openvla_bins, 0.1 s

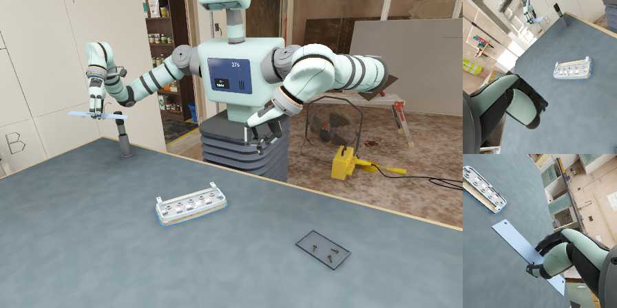R -442 -134 938, -15 89 43, 16 45 -88, 27, tips 13 19 104, 18 59 105, 4 59 105. L 66 -6 626, 5 90 44, 98 4 -20, 0, tips 17 -37 68, 14 -40 104, 5 -37 62. Base. Camera 549, -4 -90 -44

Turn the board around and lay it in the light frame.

129 128 128 128 128 128 40 128 128 128 128 128 128 128 128 128 129 128 128 128 128 128 0 128 128 128 128 128 128 128 128 128 128 149 128
